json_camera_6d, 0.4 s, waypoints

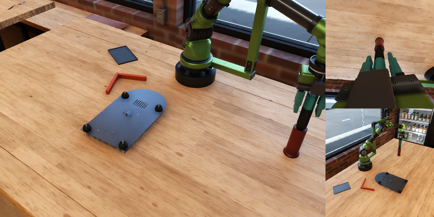R 402 1 853, 1 77 63, -95 -19 25, 46. Camera 720, 0 -77 -63
{"arm": {"position": [0.402, 0.001, 0.853], "rotation": [-0.312, 0.604, -0.734, -0.950, -0.192, 0.246], "gripper": 0.046}}

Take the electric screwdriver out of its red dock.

{"arm": {"position": [0.402, 0.009, 0.859], "rotation": [-0.311, 0.602, -0.735, -0.950, -0.192, 0.245], "gripper": 0.046}}
